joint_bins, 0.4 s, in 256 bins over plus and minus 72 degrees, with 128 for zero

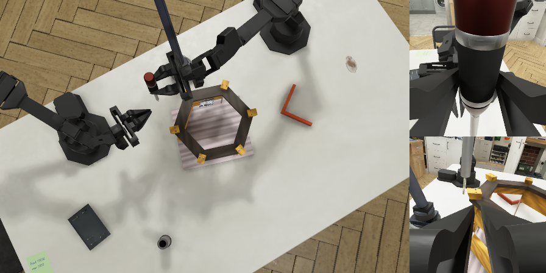R joints 30 -40 150 88 62 62, 166 -204 257, -6 98 -19, 97 10 21, 6. L joints 75 19 61 43 38 135, 143 -153 387, -17 -94 -30, -98 19 -2, 30. Camera 515 -192 1414, -16 10 -98, 50 87 0

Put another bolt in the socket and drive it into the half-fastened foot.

109 140 117 103 133 81 45 128 128 128 128 128 128 98
